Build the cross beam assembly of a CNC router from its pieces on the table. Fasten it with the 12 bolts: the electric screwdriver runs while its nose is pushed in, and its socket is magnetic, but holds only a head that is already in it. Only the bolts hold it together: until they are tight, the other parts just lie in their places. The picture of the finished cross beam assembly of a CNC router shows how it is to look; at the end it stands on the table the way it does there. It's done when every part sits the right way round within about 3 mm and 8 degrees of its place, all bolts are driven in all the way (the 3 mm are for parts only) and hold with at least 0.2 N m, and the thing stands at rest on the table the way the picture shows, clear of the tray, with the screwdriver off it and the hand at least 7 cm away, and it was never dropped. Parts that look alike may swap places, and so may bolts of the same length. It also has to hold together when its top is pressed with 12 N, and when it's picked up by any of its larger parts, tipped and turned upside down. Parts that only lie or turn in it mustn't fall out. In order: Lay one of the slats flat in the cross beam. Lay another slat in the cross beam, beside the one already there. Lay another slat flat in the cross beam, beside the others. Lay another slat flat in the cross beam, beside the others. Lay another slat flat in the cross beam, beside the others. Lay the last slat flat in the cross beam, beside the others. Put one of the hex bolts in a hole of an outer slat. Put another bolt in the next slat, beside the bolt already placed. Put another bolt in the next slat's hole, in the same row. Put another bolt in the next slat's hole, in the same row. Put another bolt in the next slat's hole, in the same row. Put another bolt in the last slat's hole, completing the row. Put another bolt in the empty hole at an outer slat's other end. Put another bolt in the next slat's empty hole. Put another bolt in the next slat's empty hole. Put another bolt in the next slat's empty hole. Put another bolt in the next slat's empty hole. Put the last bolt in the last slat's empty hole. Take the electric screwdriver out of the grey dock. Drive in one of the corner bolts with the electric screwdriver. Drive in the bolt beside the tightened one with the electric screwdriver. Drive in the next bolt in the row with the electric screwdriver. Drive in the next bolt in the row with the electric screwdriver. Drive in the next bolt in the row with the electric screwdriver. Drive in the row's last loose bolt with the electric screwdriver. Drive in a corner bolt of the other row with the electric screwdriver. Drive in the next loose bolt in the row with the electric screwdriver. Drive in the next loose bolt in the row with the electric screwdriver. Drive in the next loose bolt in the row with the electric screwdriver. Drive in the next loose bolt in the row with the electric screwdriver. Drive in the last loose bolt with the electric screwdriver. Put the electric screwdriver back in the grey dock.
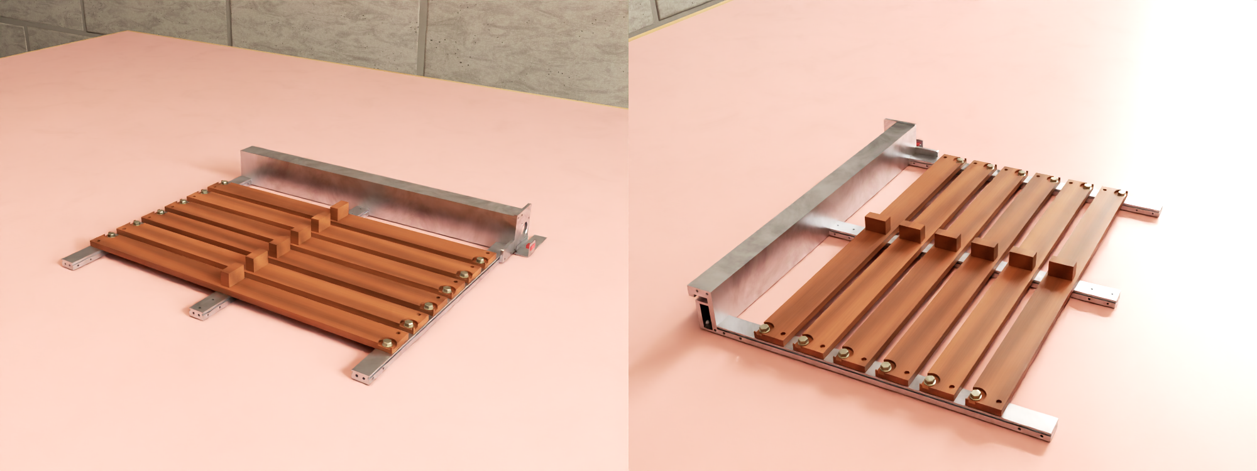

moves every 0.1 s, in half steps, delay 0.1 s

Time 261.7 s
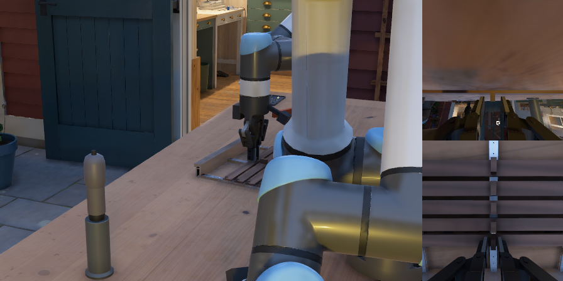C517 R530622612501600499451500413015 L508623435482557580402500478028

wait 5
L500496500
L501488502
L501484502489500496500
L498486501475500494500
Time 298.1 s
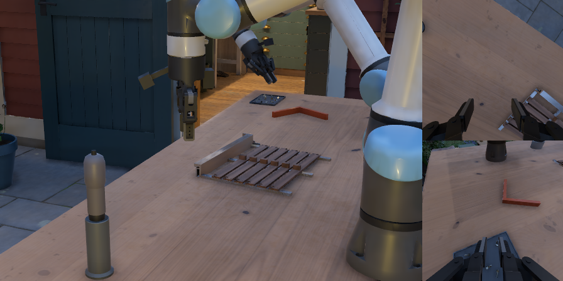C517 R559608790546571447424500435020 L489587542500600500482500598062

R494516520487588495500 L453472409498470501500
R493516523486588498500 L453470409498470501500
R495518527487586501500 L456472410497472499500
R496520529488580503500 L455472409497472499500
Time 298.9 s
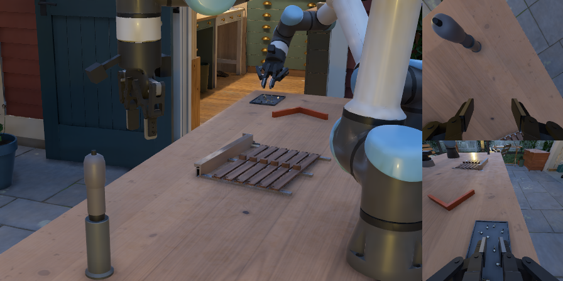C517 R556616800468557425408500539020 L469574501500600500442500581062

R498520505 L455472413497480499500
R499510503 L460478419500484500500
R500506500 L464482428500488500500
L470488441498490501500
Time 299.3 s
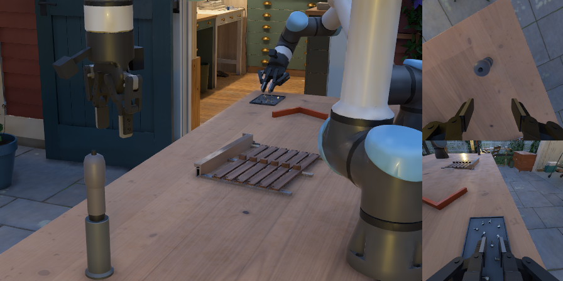C517 R556619800464557426410499544020 L461569486501600500433500574062

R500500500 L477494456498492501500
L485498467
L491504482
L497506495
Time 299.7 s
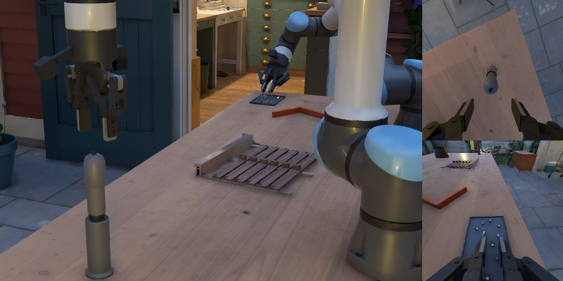C517 R556619800464557426410499544020 L457568477501600500429500571062

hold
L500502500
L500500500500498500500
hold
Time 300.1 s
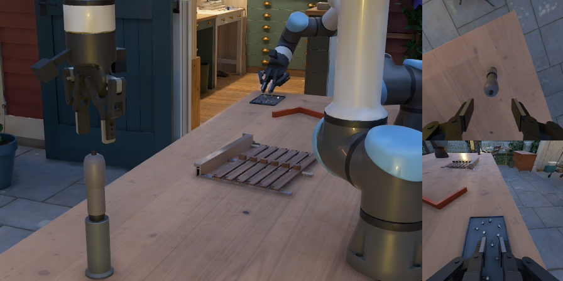C517 R556619800464557426410499544020 L456568476500600500429500571062

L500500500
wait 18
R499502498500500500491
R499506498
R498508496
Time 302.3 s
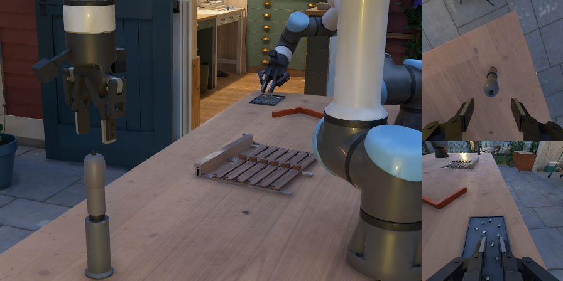C517 R556620800464557426410499544010 L456568476500600500429500570062

R498510496
R498508496
R500510496
R498508496
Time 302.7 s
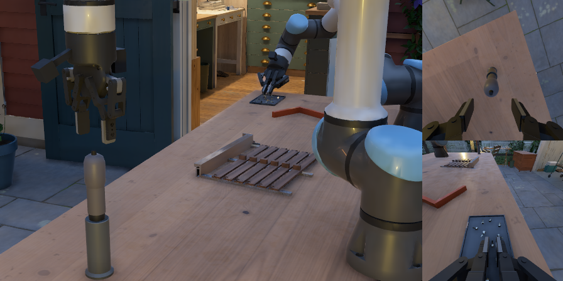C517 R556622799464557426410499544011 L456568476500600500429500570062

R499508498
R499506498
R501506497
R501504497
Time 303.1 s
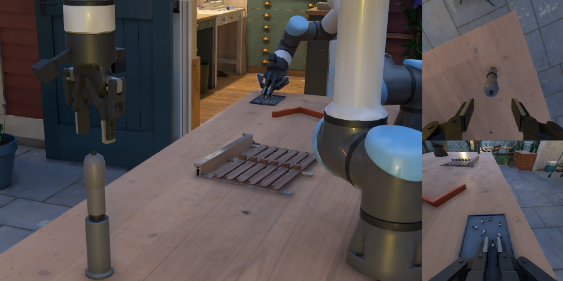C517 R556623799464557426410499544011 L456568476500600500429500570062

R499504498
R497504499
R497504499
R500504500
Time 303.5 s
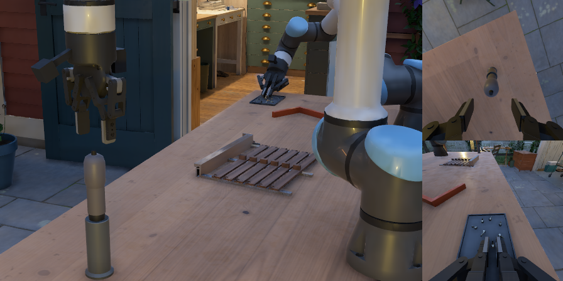C517 R556624798464557426410499544011 L456568476500600500429500570062

R500504500
R499506498
R500500500
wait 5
R500500500500500500489
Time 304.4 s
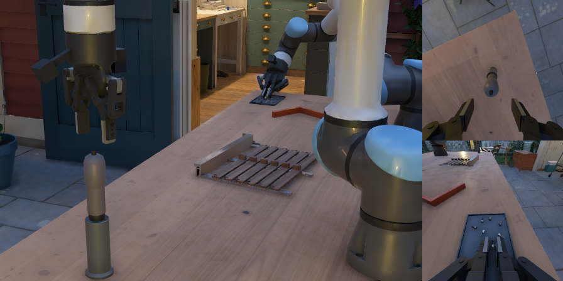C517 R556624798464557426410499544011 L456568476500600500429500570062

hold
hold
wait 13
R500498500
R500490500
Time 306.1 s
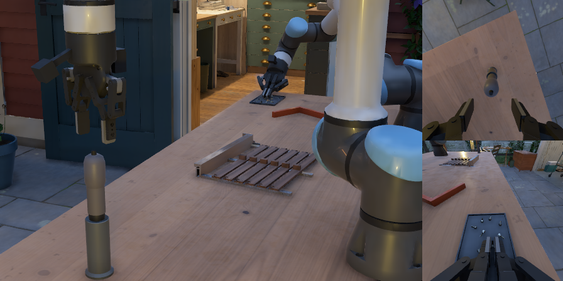C517 R556624798464557426410499544006 L456568476500600500429500570062

R500482500
R500478500
R499472494
R499458478501500497500
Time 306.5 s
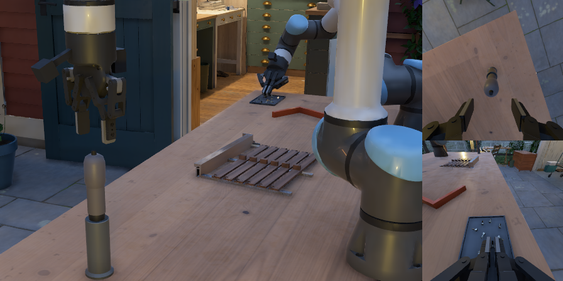C517 R556621798464557426410499544006 L456568476500600500429500570062

R497452455505500497500
R494462426507500497500
R491476405509500496500
R490488394511500495500
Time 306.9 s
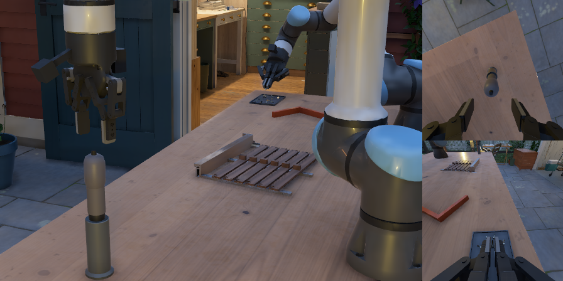C517 R555613789464560428410499544006 L456568476500600500429500570062

R492494393513502494500
R492498393514502493500
R489496392516500492500
R489496392515500491500
